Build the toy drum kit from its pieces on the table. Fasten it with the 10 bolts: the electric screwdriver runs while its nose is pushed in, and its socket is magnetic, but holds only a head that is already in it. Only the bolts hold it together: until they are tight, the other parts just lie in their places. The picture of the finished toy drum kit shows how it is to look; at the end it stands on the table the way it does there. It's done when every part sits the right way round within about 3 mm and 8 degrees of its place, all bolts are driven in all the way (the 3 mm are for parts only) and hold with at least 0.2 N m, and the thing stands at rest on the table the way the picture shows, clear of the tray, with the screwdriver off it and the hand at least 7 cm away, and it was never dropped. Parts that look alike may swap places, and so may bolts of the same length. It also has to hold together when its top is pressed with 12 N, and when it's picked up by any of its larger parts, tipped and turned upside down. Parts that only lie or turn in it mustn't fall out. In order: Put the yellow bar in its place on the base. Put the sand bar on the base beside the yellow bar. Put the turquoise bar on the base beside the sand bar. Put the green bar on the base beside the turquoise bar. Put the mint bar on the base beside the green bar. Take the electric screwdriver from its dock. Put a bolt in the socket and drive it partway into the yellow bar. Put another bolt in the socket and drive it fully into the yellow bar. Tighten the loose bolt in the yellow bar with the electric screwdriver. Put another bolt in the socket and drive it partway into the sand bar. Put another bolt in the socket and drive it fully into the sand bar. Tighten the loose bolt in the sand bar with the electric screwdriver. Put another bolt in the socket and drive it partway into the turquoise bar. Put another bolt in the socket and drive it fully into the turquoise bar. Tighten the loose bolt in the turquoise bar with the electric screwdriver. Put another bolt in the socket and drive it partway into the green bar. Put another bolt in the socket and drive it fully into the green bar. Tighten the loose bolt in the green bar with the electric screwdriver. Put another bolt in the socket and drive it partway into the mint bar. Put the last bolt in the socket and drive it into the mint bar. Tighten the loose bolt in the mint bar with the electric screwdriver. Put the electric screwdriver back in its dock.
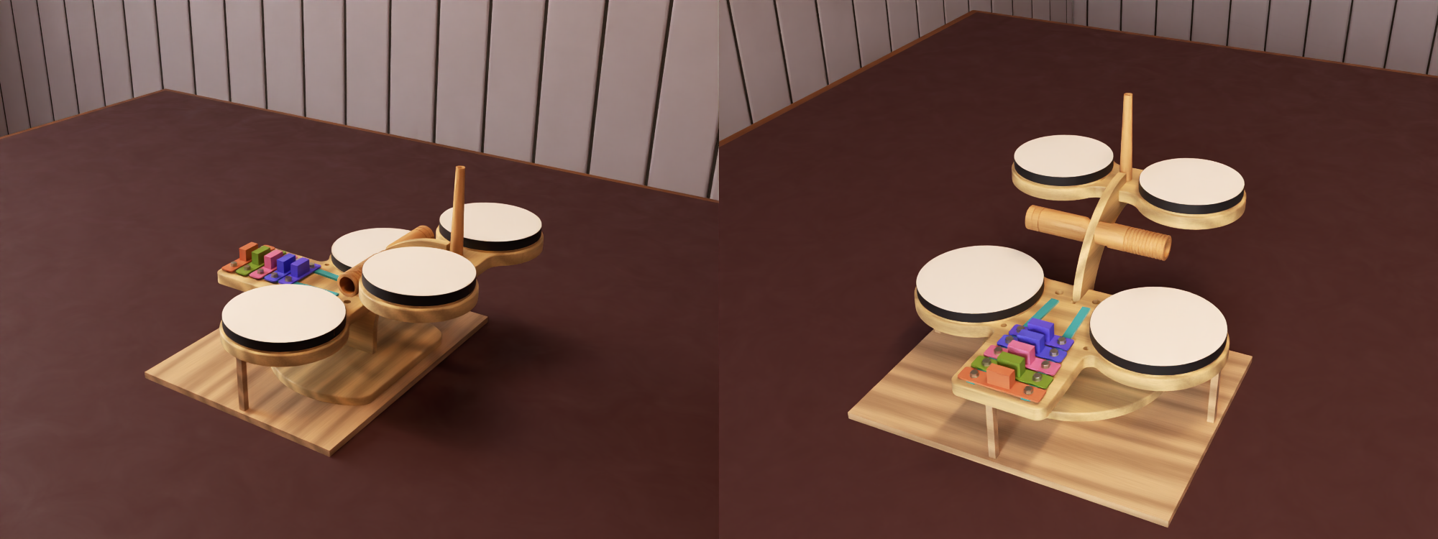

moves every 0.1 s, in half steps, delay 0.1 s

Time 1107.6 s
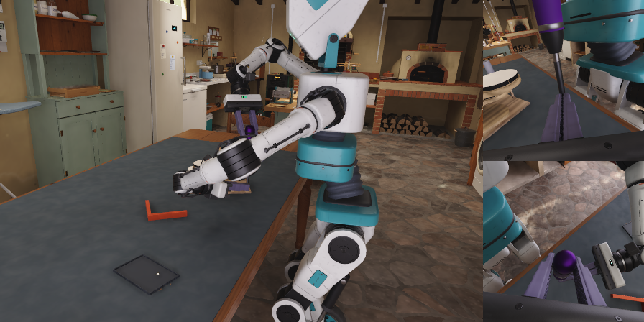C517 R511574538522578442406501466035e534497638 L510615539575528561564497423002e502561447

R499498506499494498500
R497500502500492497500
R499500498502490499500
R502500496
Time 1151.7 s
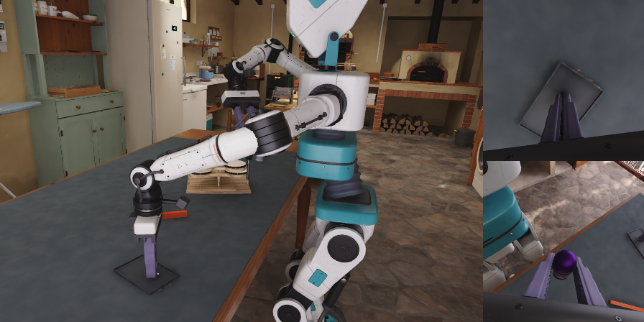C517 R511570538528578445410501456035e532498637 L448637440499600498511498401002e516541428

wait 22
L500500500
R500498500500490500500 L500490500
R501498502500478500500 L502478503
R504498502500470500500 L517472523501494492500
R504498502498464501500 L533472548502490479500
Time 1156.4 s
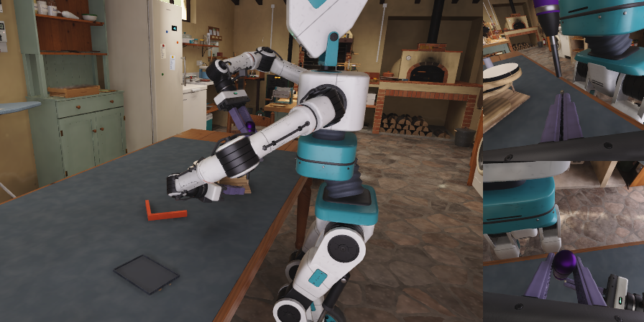C517 R512570539551579465442501419035e523507624 L507616537574528561564497423002e501560448

L513494510
hold
L500500500502500499500
hold
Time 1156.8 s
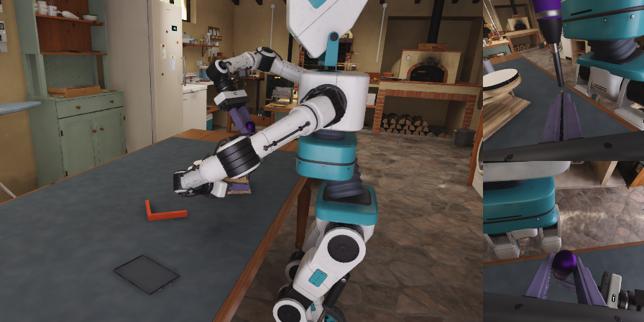C517 R512570539551579465442501419035e523507624 L509615539574528561564497423002e501560447

hold
hold
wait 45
R500502500
R500508500
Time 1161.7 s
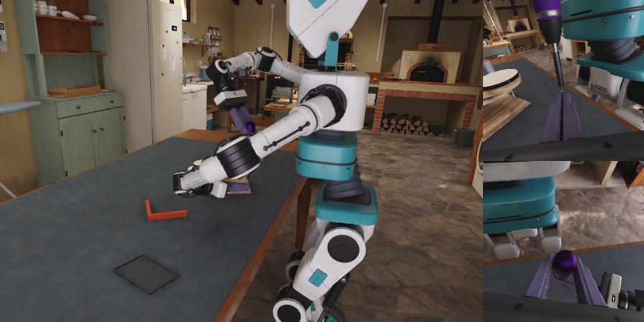C517 R512571539551579465442501419035e523507624 L509615539574528561564498423002e501560447

R500512500
R498510501
hold
R498502501
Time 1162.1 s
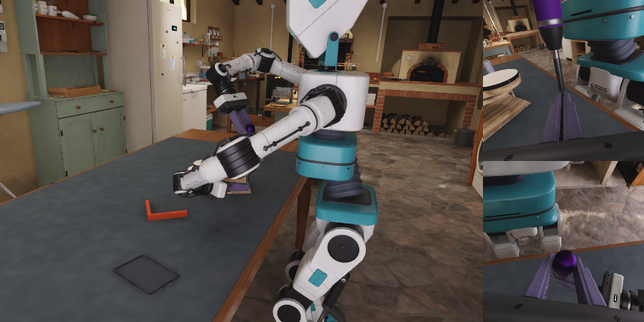C517 R512573539551579465442501419035e522508624 L509615539574528561564498423002e501560447

R499500498500498500500
R499500498500496500500
R502500499500494500500
R503500500
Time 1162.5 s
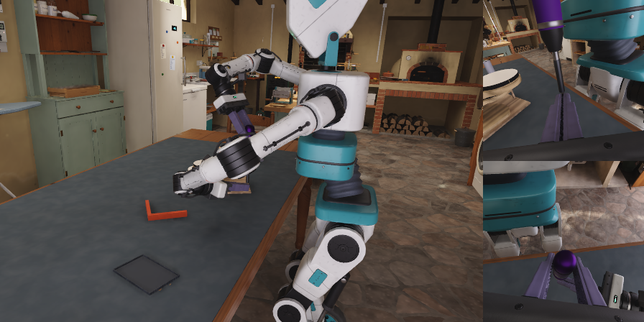C517 R512573539552579466444502417035e522508622 L509615539574528561564498423002e501560447

R502498503499494498500
R501496504499488498500
R500498503499486498500
R498498501500486500500
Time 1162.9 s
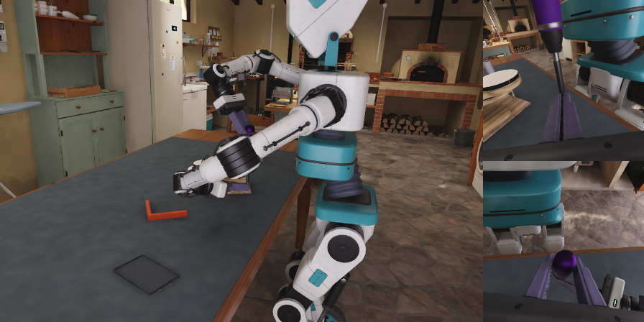C517 R512573540554578470450501413035e521510620 L509615539574527561564498423002e501560447

R499498498
R500498497500502500500
R503498498500510500500
R503498500499516498500
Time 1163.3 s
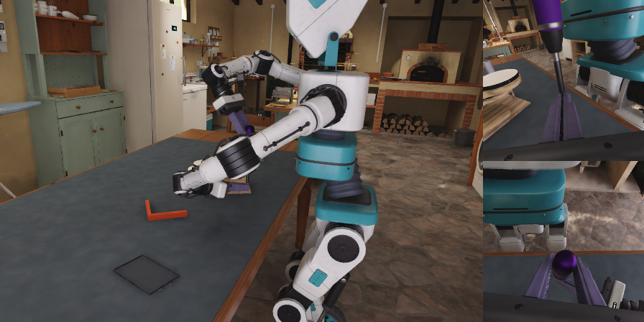C517 R512574539554579470450501413035e521510620 L509615539574527561564498423002e501560447

R498498501499518498500
R497498500499514498500
R497498500502508499500
R499498498500500500500
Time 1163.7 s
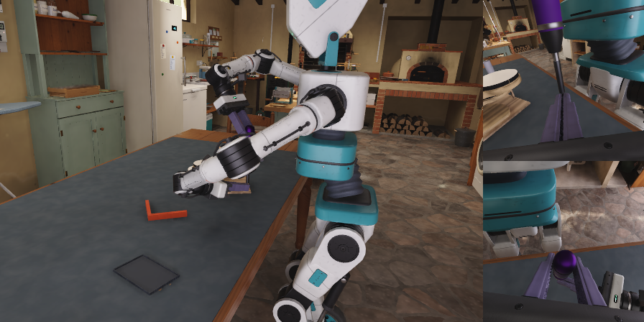C517 R512574539551578465442501419035e522509624 L509615539574528561564498423002e501560447

R502498499500492500500
R503498500500488500500
R501498502500490500500
hold
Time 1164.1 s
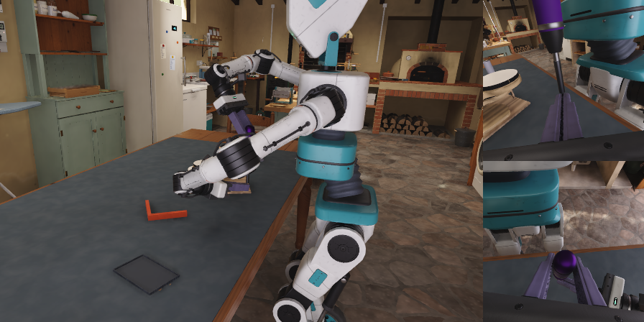C517 R512574539553579468447501415035e521509621 L509615539574528561564498423002e501560447

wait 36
L500500500500500500514
L500500500500500500511
hold
hold
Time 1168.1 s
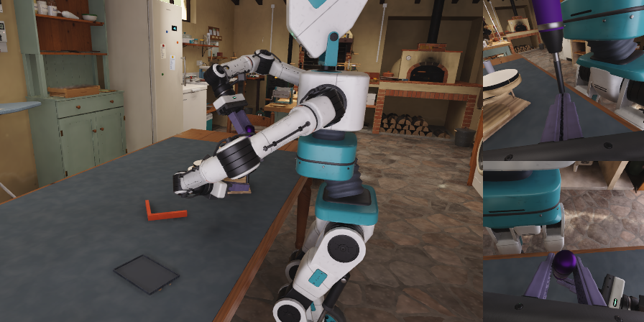C517 R512574539553579468448501415035e521509621 L509615539574528561564498423012e501560447

hold
hold
R500494500 L498502497
R500484500 L487504490
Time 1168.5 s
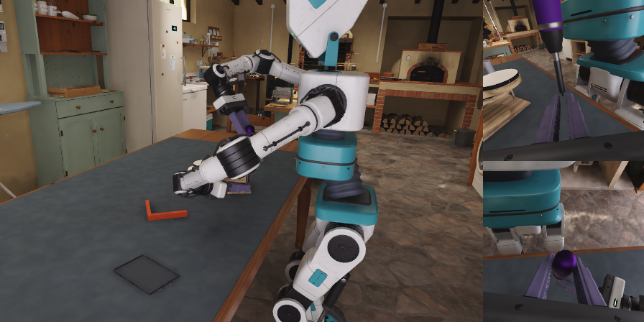C517 R512573539553578469448502415035e521509621 L509615539574528561564498423013e501560447

R494470512500506500500 L479496488498498504500
R480460540498516501500 L472474496490496510500
R467456567498524501500 L467450509481492519500
R459456583498530501500 L468430524475488526500
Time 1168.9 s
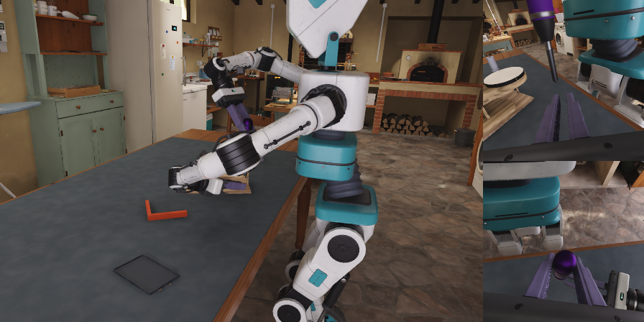C517 R508566547549579463439501421035e525506630 L503610538570537561567497426013e501555445

R457462589501532502500 L469420533471486529500
R457472594501534502500e545482574 L467416537470486530500
R454480596500536500500 L466418538467484529500
R453490597500536500500 L464420542466482528500
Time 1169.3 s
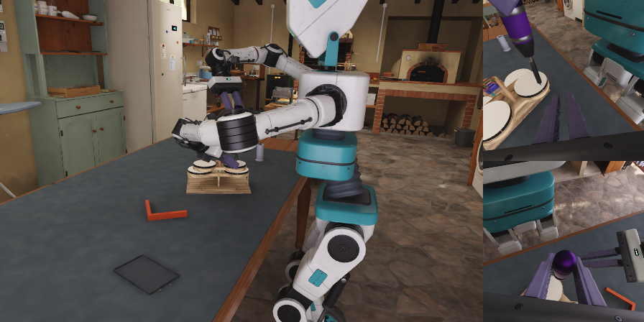C517 R499560567537579451420500440035e534502647 L496592546552565556575497434013e499540444

R453498597500536500500 L458426548464480529500
R454502596500536500500 L452434556461476529500e457414574
R454506599500536500500 L446442562461472524500
R455512600500534500500 L441456568463470520500
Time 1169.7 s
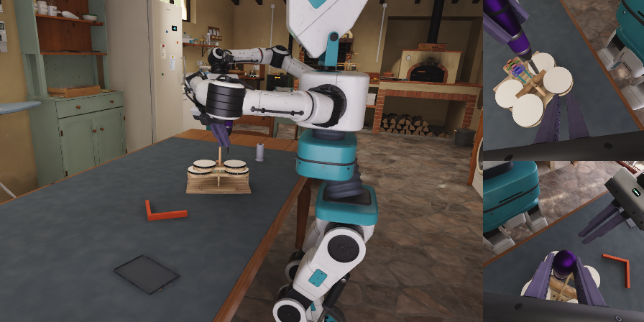C517 R489560589522579442407500464035e543505659 L486577558527587540586497449013e490522459

R454520599500534500500 L439472575467468517500
R454528596500534500500 L437486579475466513500
R455536593499534498500e519518526 L438502581483466507500e490466612
R457544589499532498500 L443522582492466503500
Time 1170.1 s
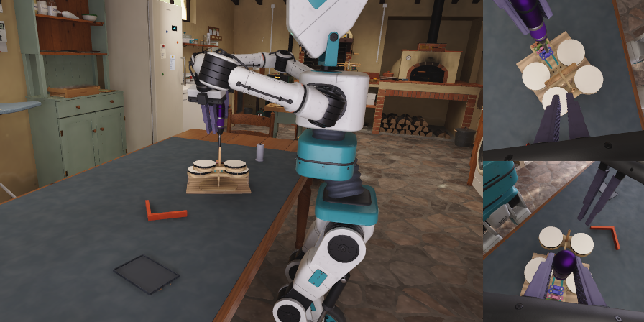C517 R479566610507578438401500489035e549509666 L473573575511596526596496472013e486511485

R462548580502530499500 L448542581501468502500
R469546563502524499500 L454564576510470500500
R480538540500514500500 L458576568516474501500
R490532517500506500500 L461584559517478500500
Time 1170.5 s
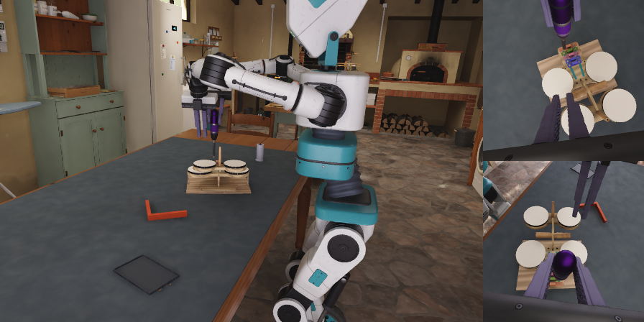C517 R472577624497578437400501506035e550515669 L463585592504595531600497494013e484517500

R498522504 L466588552520480500500
R500510500 L472592546520484500500e494558512
L474592539518486501500
L477586532517486503500
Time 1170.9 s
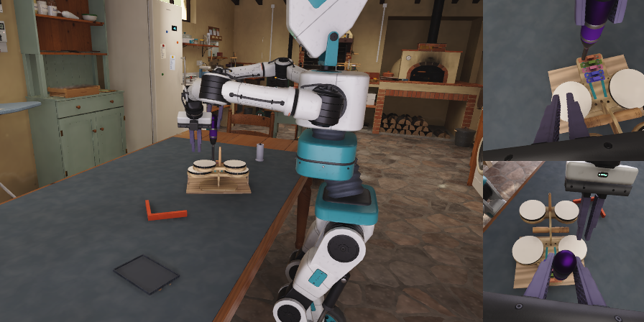C517 R472580625497578438400501507035e549516669 L456604603500590543600497506013e483530505

L482574523513490500500
L491552512507494500500
L498532504
L500518500503500500500
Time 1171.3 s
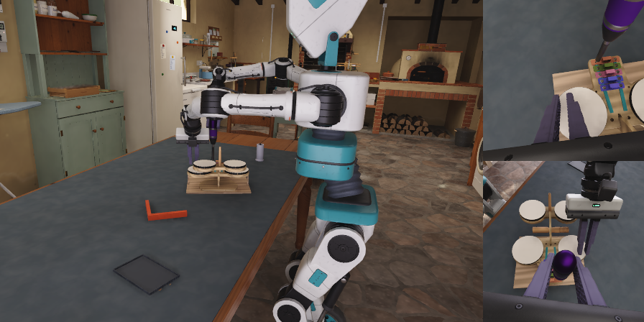C517 R472580625497578438400501507035e549516669 L454615606497588548599497511013e483538506

L500512500
L499512498
L500510500
L502508499
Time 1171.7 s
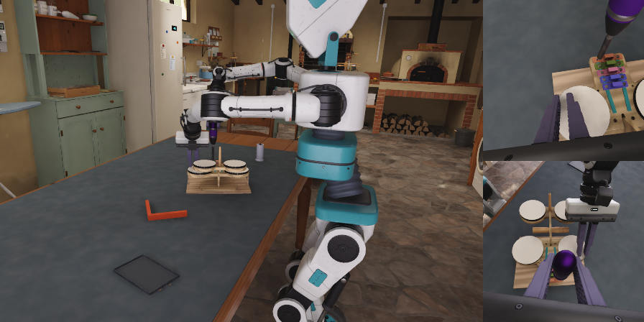C517 R472580625497578438400501507035e549516669 L454617606497587549599497511013e483540506

L503510500
hold
hold
hold
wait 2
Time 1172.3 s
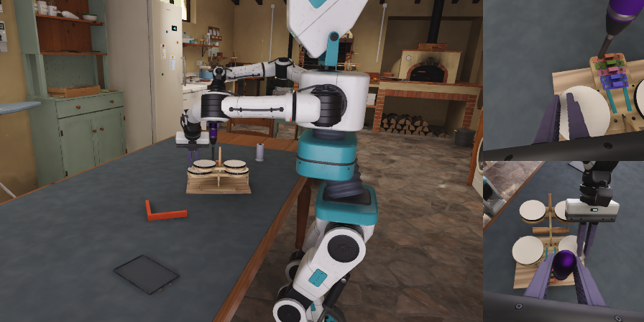C517 R472580625497578438400501507035e549516669 L454617606497587549599497511013e483540506

hold
hold
hold
hold
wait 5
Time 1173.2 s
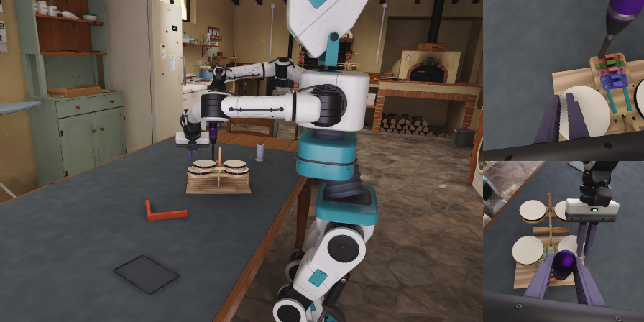C517 R472580625497578438400501507035e549516669 L454617606497587549599497511013e483540506

hold
hold
hold
hold
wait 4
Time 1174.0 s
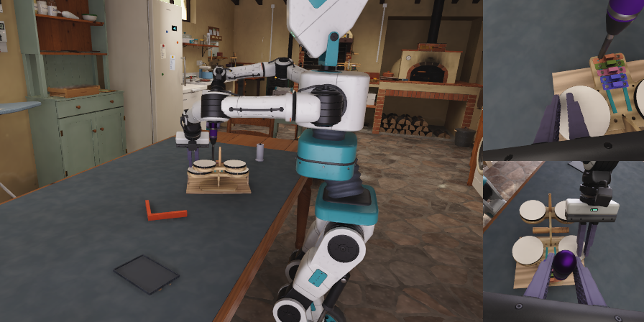C517 R472580625497578438400501507035e549516669 L454617606497587549599497511013e483540506

hold
hold
hold
hold
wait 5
